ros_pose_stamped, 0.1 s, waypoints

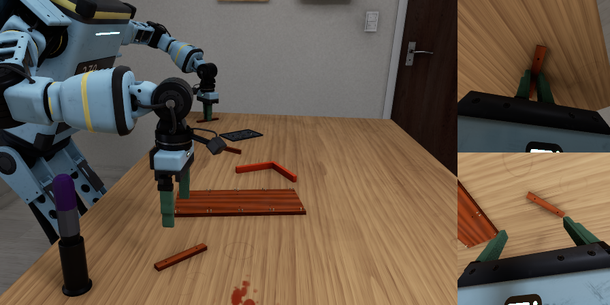R 501 -521 92, 0 0 -100, 0 -100 0, 110. L 375 506 16, 0 0 -100, -68 73 0, 14. Base. Camera 682 -1176 431, -12 94 -32, 99 13 1
right_pose: {position: {x: 0.5011, y: -0.5207, z: 0.0923}, orientation: {x: 1.000, y: -0.001, z: 0.000, w: 0.002}}
right_gripper: {position: 0.1100}
left_pose: {position: {x: 0.3750, y: 0.5056, z: 0.0158}, orientation: {x: -0.367, y: 0.930, z: 0.002, w: 0.002}}
left_gripper: {position: 0.0139}
base: {forward: 0.0000, left: 0.0000, turn_left: 0.000}

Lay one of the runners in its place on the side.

right_pose: {position: {x: 0.5010, y: -0.5206, z: 0.1092}, orientation: {x: 1.000, y: -0.001, z: 0.000, w: 0.002}}
left_pose: {position: {x: 0.3752, y: 0.5045, z: 0.0303}, orientation: {x: -0.366, y: 0.931, z: -0.002, w: 0.000}}
left_gripper: {position: 0.0000}
